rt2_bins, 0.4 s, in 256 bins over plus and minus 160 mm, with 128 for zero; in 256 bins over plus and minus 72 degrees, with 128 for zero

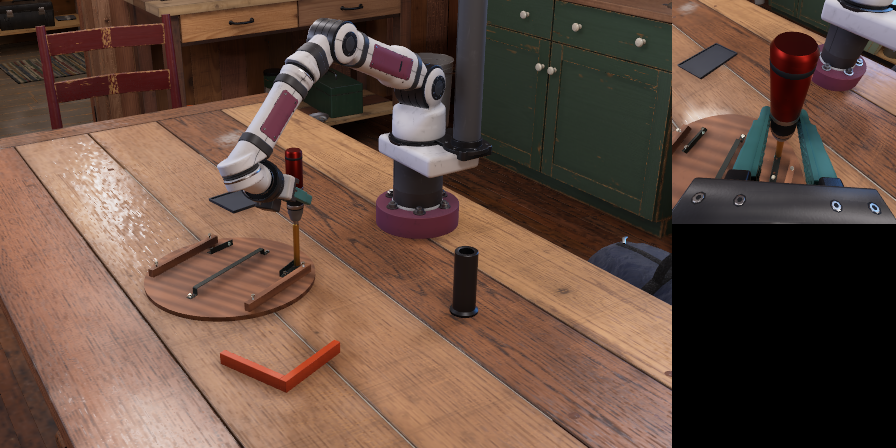R 309 58 904, -66 -54 -52, -63 77 -1, 30. Camera 964 1347 1509, -45 -79 -41, -86 50 -2

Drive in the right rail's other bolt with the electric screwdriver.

0 128 128 128 128 128 128 255
